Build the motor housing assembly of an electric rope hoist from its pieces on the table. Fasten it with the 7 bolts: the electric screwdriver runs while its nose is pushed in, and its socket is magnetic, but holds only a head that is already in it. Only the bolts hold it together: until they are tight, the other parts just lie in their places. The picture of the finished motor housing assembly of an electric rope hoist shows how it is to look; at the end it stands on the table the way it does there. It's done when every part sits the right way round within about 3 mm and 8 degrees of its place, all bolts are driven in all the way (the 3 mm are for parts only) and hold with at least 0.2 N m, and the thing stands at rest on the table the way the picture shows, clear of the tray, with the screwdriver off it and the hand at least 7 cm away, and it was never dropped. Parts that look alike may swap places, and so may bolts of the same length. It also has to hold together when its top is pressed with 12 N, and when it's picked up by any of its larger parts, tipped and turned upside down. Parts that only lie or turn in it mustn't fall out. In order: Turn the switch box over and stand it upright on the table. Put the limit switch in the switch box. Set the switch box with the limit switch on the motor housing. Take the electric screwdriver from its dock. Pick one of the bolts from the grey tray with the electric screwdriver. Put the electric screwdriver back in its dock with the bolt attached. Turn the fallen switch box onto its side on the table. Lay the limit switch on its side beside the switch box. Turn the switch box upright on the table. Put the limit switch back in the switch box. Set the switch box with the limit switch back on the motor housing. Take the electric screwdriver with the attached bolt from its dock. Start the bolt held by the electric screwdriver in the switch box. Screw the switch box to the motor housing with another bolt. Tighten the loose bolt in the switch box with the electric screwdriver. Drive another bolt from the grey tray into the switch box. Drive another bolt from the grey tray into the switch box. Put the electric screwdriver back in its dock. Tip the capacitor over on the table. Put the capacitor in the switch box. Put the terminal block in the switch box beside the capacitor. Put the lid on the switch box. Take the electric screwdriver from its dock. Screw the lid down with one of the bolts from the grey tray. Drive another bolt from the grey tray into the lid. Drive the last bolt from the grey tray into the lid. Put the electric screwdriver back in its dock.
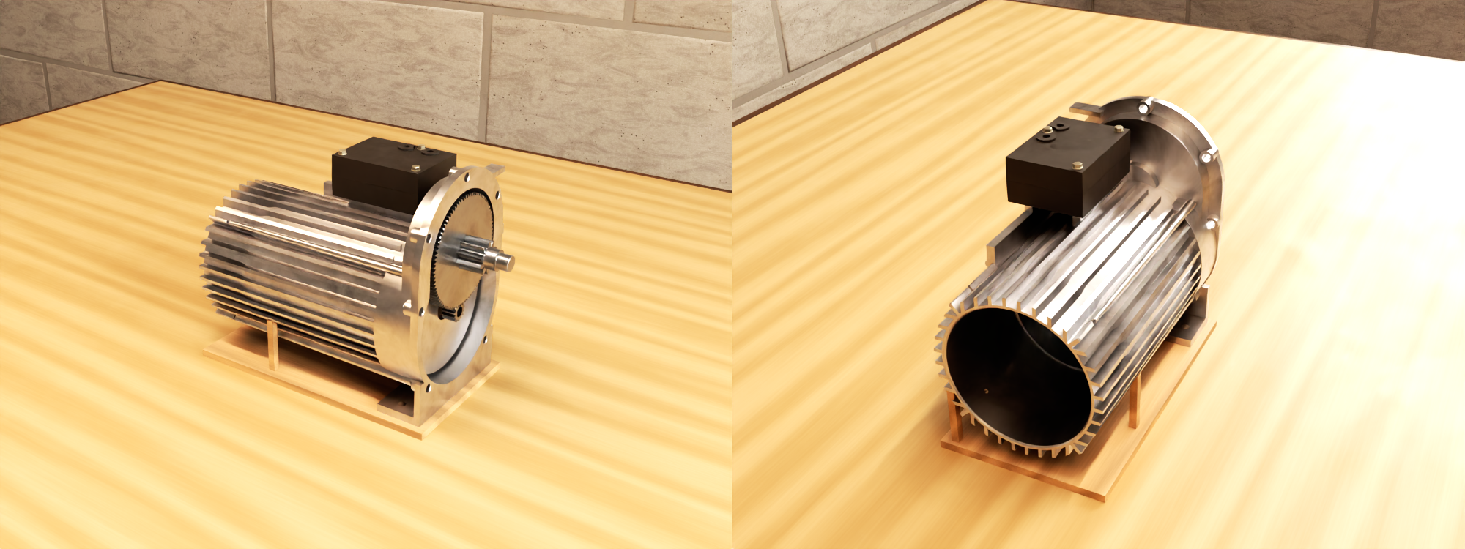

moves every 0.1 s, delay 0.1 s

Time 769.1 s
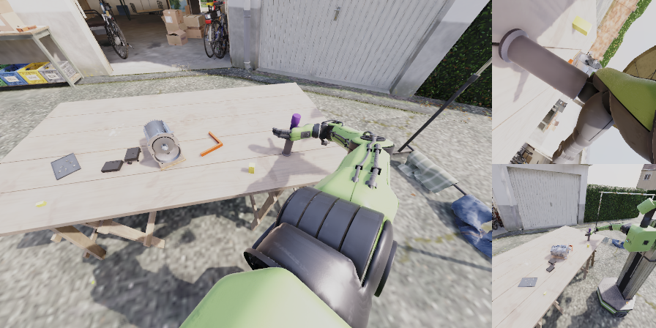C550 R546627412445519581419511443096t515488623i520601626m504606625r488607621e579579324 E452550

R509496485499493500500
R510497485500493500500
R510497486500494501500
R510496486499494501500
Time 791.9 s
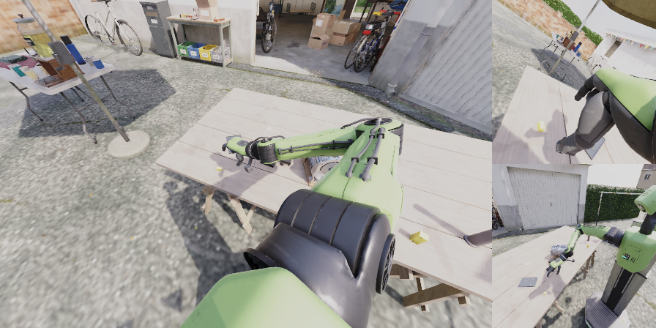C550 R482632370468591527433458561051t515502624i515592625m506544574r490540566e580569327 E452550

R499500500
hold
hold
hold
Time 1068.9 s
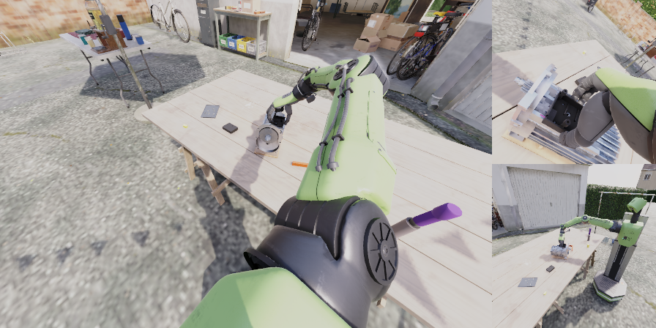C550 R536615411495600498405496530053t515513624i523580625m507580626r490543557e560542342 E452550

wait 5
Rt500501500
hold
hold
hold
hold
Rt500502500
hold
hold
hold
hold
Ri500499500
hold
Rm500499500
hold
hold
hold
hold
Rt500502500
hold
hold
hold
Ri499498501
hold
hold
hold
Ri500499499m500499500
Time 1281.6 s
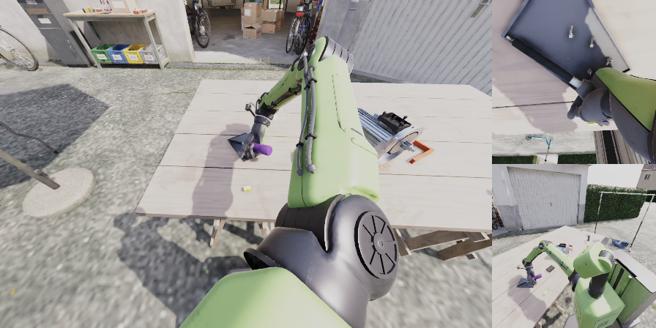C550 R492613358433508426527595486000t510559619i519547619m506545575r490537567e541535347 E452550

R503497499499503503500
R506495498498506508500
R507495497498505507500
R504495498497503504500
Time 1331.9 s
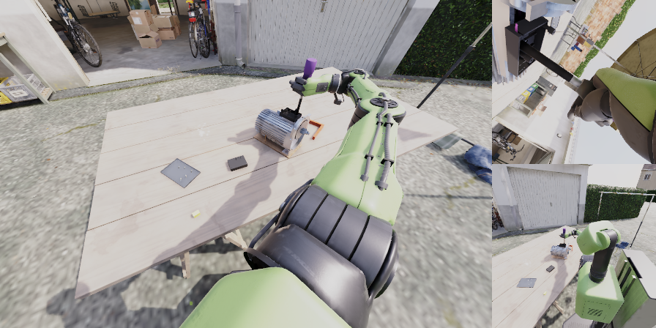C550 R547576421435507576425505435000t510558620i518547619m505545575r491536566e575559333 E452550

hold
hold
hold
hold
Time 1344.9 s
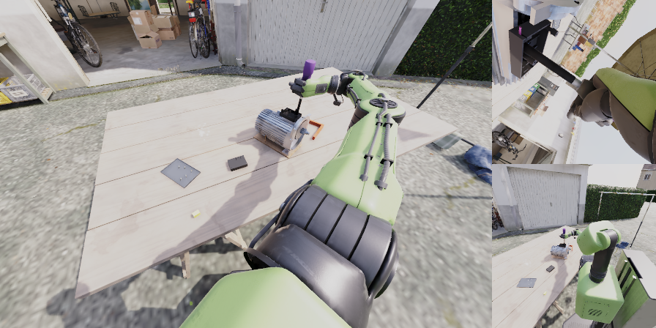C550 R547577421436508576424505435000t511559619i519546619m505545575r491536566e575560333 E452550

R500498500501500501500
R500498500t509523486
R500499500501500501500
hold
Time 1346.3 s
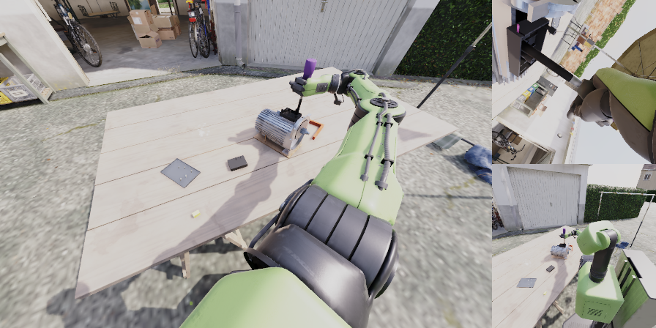C550 R547577421435507576424505435000t511559619i519547619m505545575r491536566e575559333 E452550

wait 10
Rt509523487
hold
Rt509523486
Rt509524485
hold
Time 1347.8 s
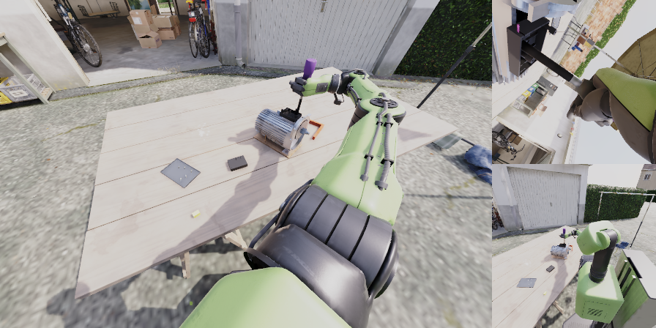C550 R547577421435507576424505435000t511559620i519546619m505545575r491536566e575559333 E452550

Rt509523486
hold
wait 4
R499502500
R499504501
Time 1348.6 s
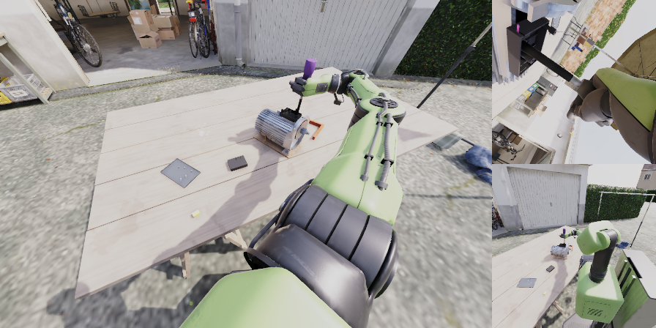C550 R547577421435507576424505435000t511559619i519546619m505545575r491536566e575559333 E452550

R500506501500501501500
R500506501500501501500
R500505501
hold
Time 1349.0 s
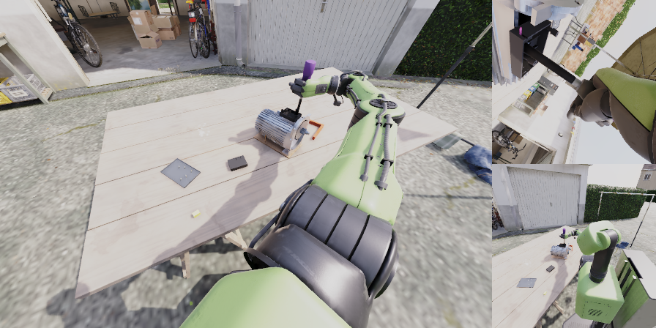C550 R547578421436508576424505435000t511559619i519546619m505545575r491536566e575560333 E452550

R500504501
hold
R500504501
hold
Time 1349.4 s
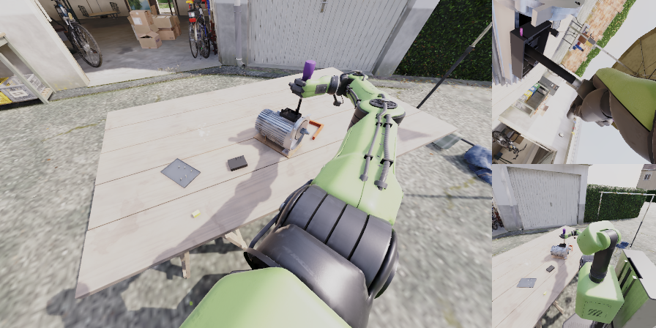C550 R547578421436508576424505435000t511559619i519546619m505545575r491536566e575560333 E452550

R499504501
hold
hold
R500504501
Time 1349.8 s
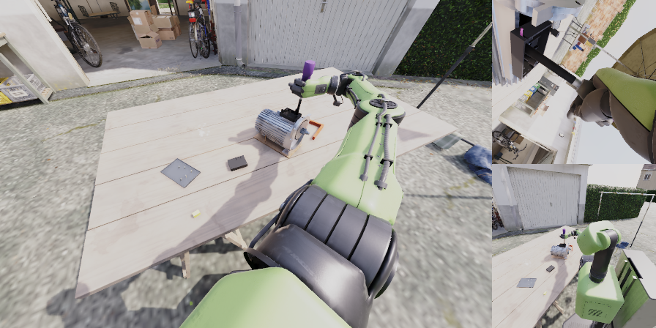C550 R547578421436508576424505435000t511559619i519546619m505545575r491536566e575560333 E452550

hold
Rt509523487
Ri501486492
Rt509523486
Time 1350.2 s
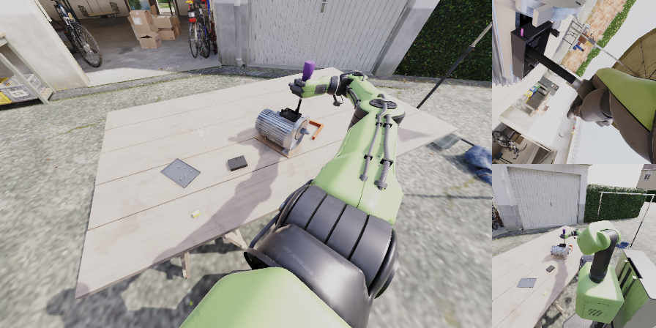C550 R547578421436508576424505436000t511559620i519546619m505545575r491536566e575560333 E452550

Ri501487492
Rt509524486
hold
R500504501
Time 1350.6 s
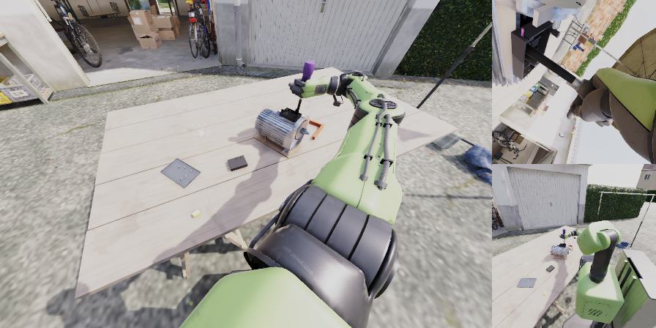C550 R547578421436508576424505436000t511559620i519546619m505545575r491536566e575560333 E452550

Ri501488493
hold
hold
R500502500
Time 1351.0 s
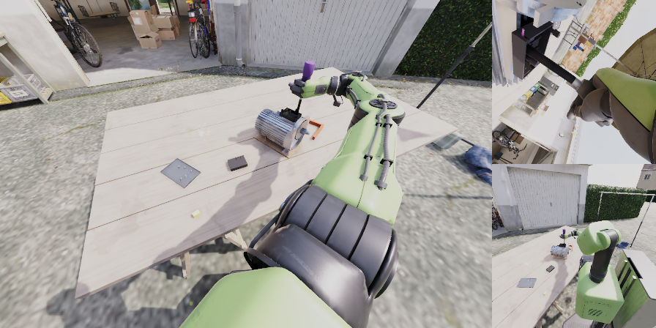C550 R547578421436508576424505435000t511558620i519546619m505546575r491536566e575560333 E452550

R500500500
R500499501501500501500
R500499500
hold
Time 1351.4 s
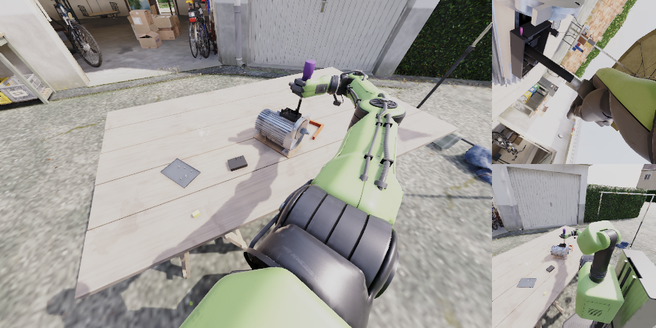C550 R547578421435508576424506435000t511558620i519546619m505546575r491536566e575560333 E452550

R500500500
hold
hold
hold
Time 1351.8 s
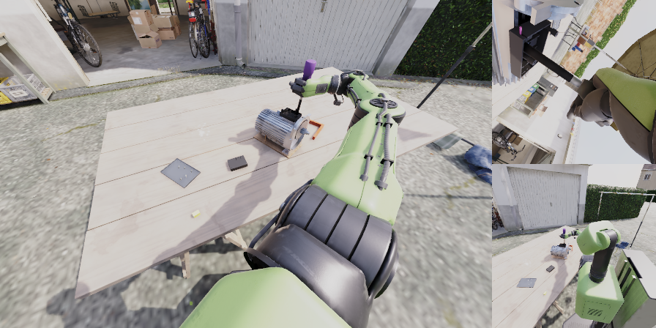C550 R547577421435507576424505435000t511558620i519546619m505546575r491536566e575560333 E452550

hold
hold
hold
hold
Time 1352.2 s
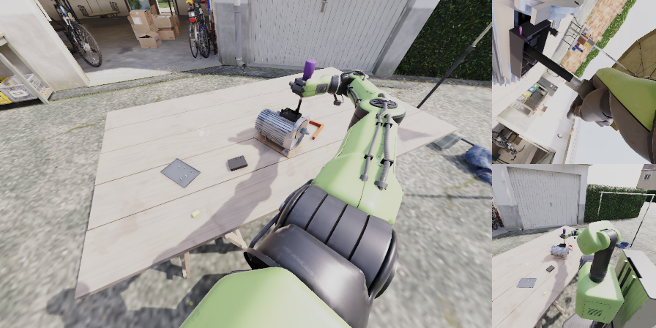C550 R547577421435507576424505435000t511558620i519546619m505546575r491536566e575560333 E452550

hold
Rt509525485
hold
hold
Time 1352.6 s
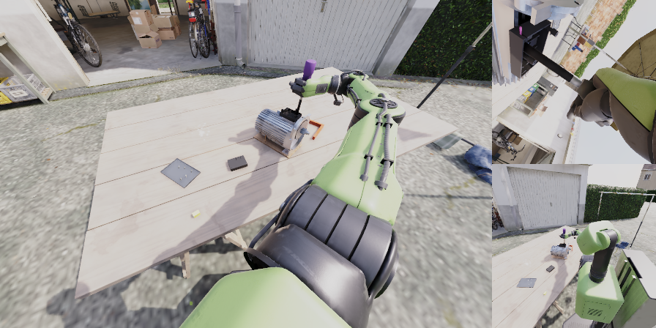C550 R547577421435507576424505435000t511558620i519546619m505546575r491536566e575560333 E452550

hold
hold
hold
hold
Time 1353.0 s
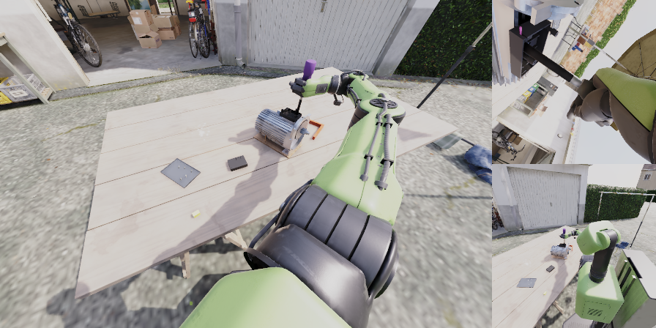C550 R547577421435507576424505435000t511559620i519546619m505546575r491536566e575560333 E452550

hold
hold
hold
hold
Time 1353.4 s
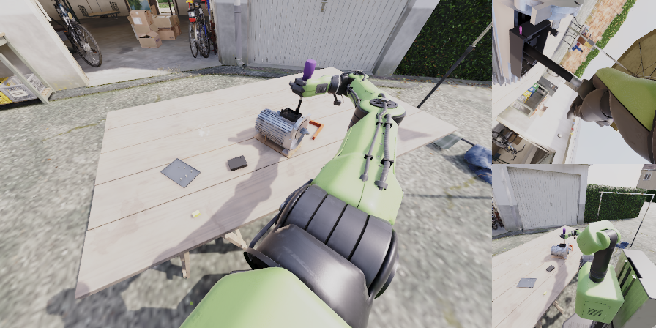C550 R547577421435507576424505435000t511559620i519546619m505546575r491536566e575560333 E452550

hold
hold
hold
hold
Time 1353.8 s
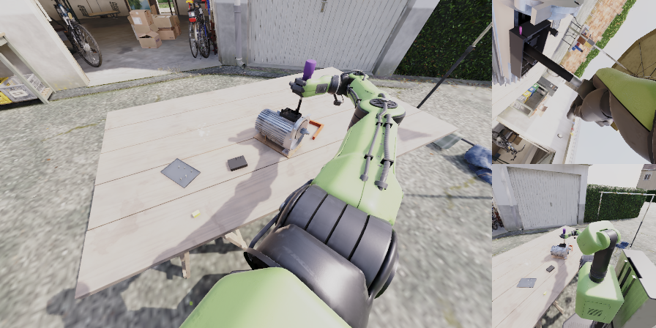C550 R547577421435507576424505435000t511559620i519546619m505546575r491536566e575560333 E452550

hold
hold
hold
hold
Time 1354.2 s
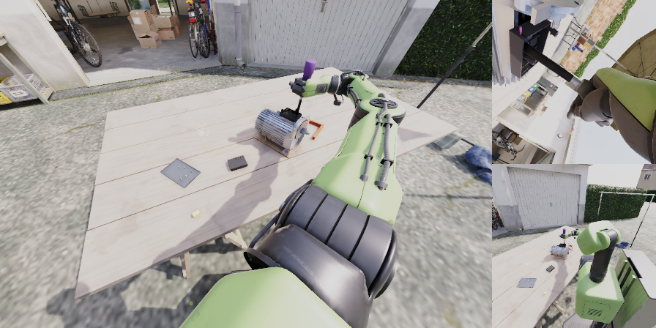C550 R547577421435507576424505435000t511559620i519546619m505546575r491536566e575560333 E452550

hold
Ri501489494
Rt510525485
hold
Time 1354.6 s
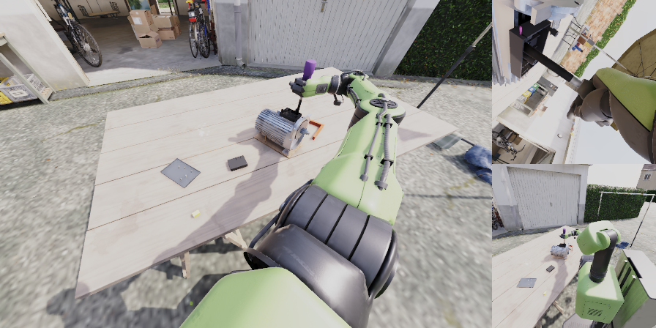C550 R547577421435507576424505435000t510559620i519546619m505546575r491536566e575560333 E452550

hold
R500499500500500501500
R500497500
R500496500
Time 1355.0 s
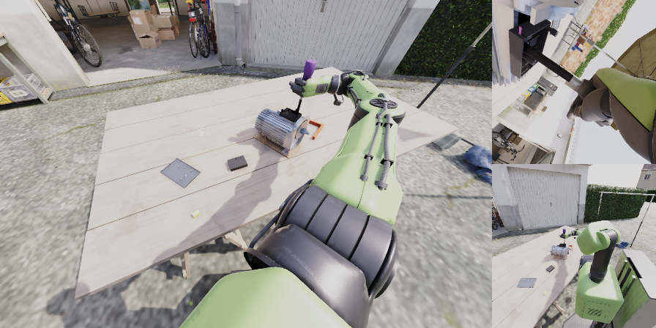C550 R547577420435507576424505435000t511559620i519546619m505546575r491536566e575560332 E452550

R500494499
R499493498
R499493499e500497500
R499494498499499499500
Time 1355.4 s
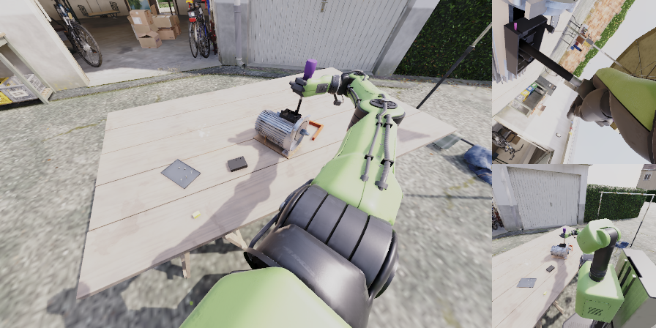C550 R547577420435506576424505435000t511559620i519546619m505546575r491536566e575561332 E452550

R499492498499498499500
R500487498
R500486498500499500500
R499484499
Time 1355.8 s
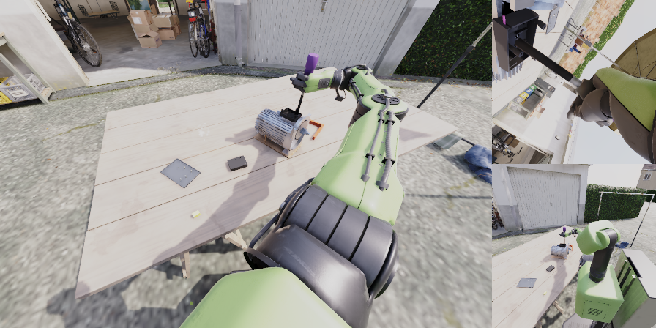C550 R547572420433507574426505433000t511559620i519546619m505546575r491536566e575557333 E452550

R498485499
R499490499
hold
hold
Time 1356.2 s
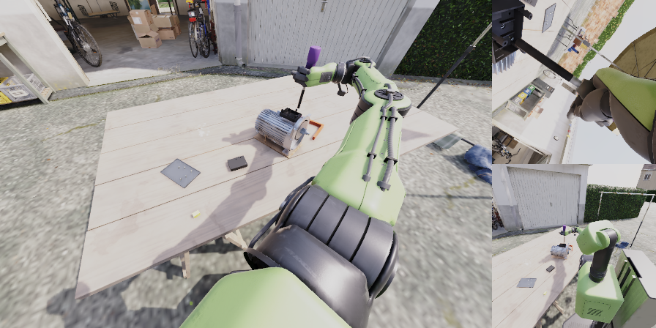C550 R547567420433506574426505432000t511559620i519546619m505546575r491536566e575555333 E452550

hold
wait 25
R492498499500499499500
R483497499500497498500
R478497499500496498500
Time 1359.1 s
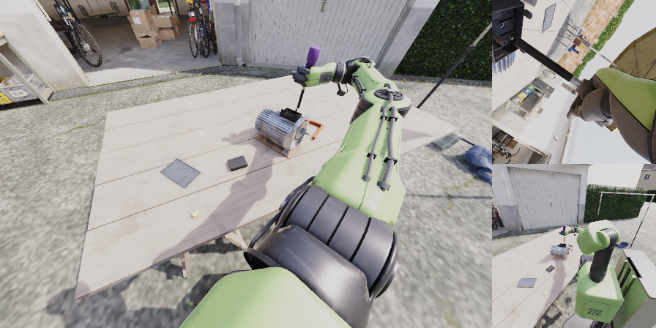C550 R545567420432506573427505432000t511559620i519546619m505546575r491536566e575555333 E452550

R478498499
R479499500499498499500
R480499500
R486503500
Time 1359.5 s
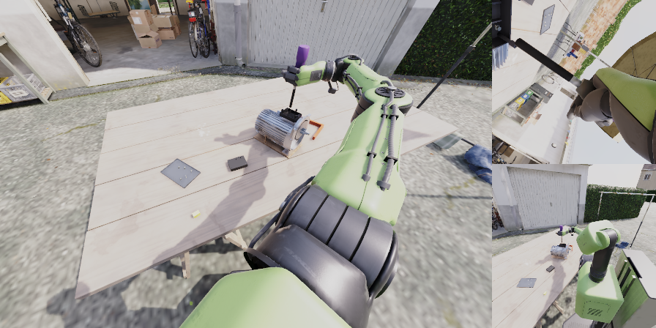C550 R536567420429507570430506429000t511559620i519546619m505546575r491536566e575553333 E452550

R495509499
R500509499
hold
hold
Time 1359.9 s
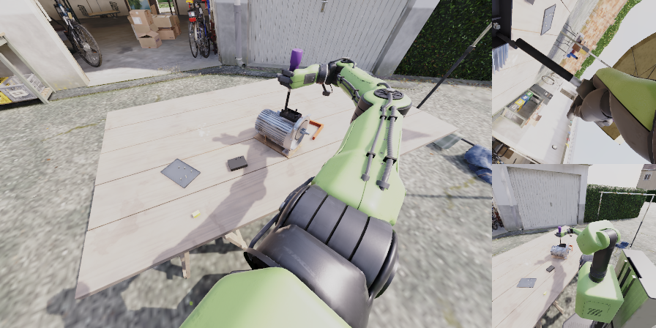C550 R532570420429508570430506429000t511559620i519546619m505546575r491536566e575555333 E452550

hold
hold
hold
hold
hold
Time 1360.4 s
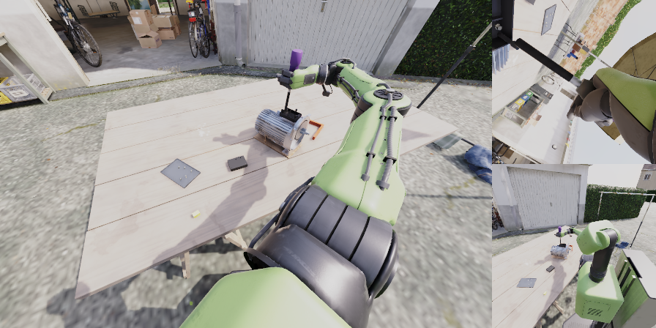C550 R532570420429508570430506429000t511559620i519546619m505546575r491536566e575555333 E452550

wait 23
R499502498
R499505498500499500500
R500506498
R500505499
R500505499
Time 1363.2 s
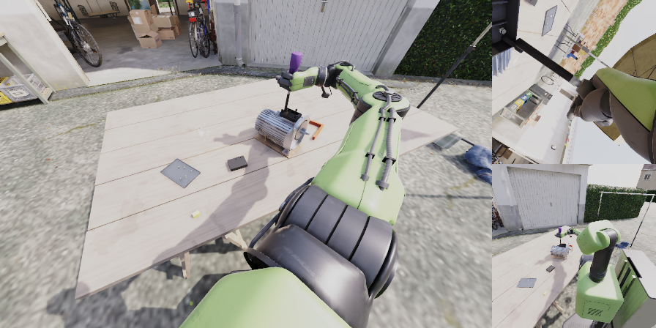C550 R532572420429507570431506428000t511559620i519546619m505546575r491536566e575556333 E452550

R500504499
R500503500500501499500
R500502500
hold
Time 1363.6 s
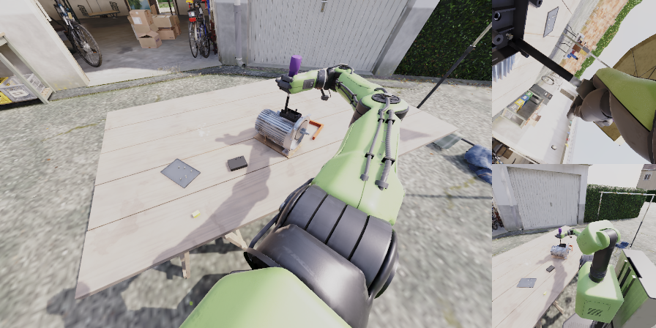C550 R532574420429507570430507429000t511559620i519546619m505546575r491536566e575557333 E452550

R500499499499500500500
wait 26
Rt509526484
hold
Rt510526484
hold
hold
hold
R499501499
R499503499
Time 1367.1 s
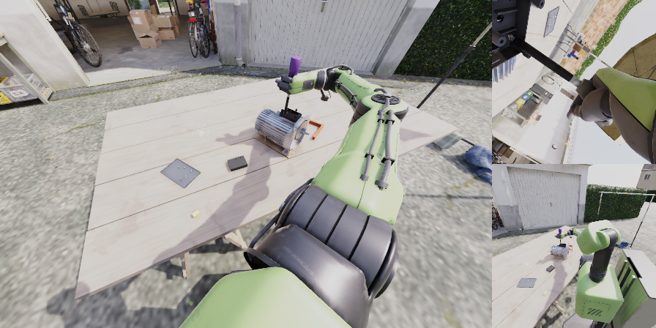C550 R532574420429507570430506429000t510559620i519546619m505546575r491536566e575557333 E452550

R499502499
hold
hold
hold
hold
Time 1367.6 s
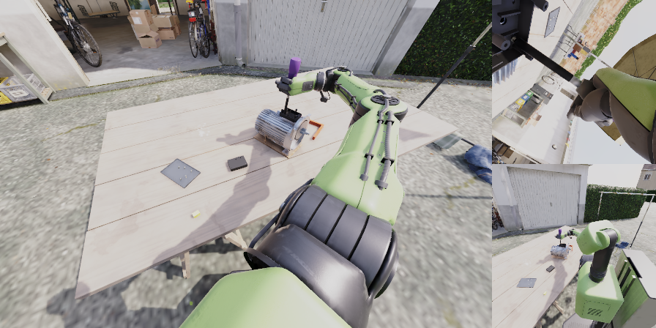C550 R532576419429507570430507429000t510559620i519546619m505546575r491536566e575558333 E452550

hold
hold
R500499499500500499500
hold
R500499500
hold
hold
hold
hold
hold
hold
R500499499
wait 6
R499500499i501489494
R499503500
R499503500499501499500
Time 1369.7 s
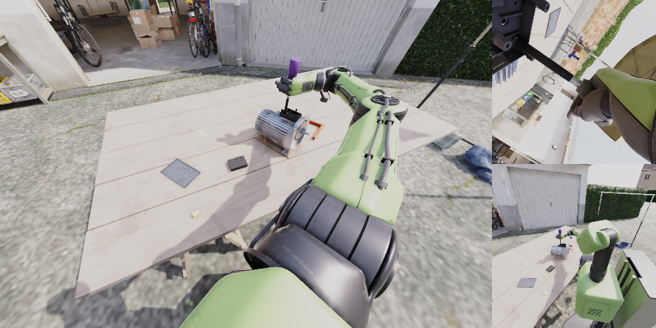C550 R532576420429507570430507429000t511559620i519546619m505546575r491536566e575558333 E452550

hold
hold
hold
hold
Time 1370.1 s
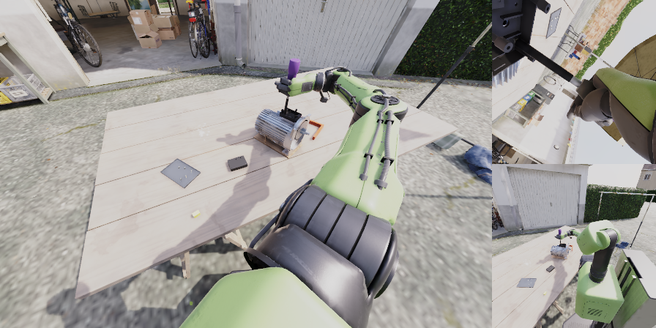C550 R532577420430508571430507429000t511559620i519546619m505546575r491536566e575558333 E452550

hold
hold
hold
hold
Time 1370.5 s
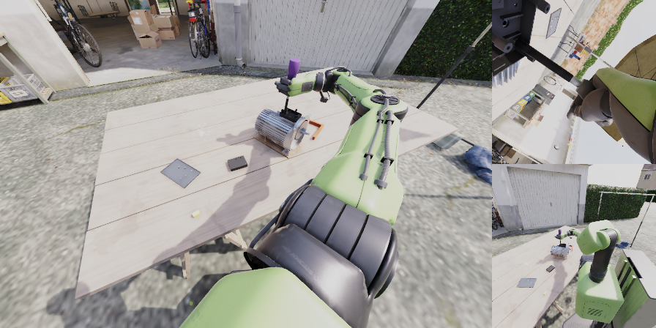C550 R532577420430509571430507429000t511559620i519546619m505546575r491536566e575558333 E452550

hold
R500501500
R500503501
R500505501500501501500
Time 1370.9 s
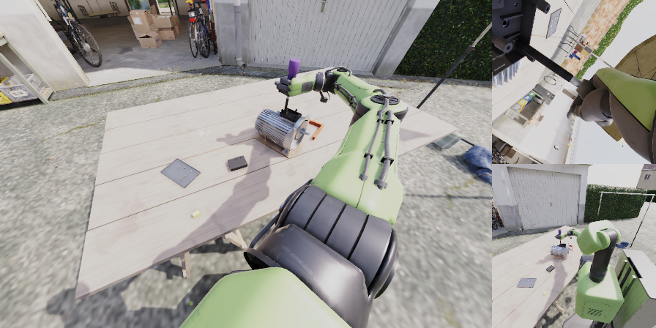C550 R532577420430509571430507429000t511559620i519546619m505546575r491536566e575558333 E452550

R500506501500501501500
R500506502
R500506501500501500500
hold
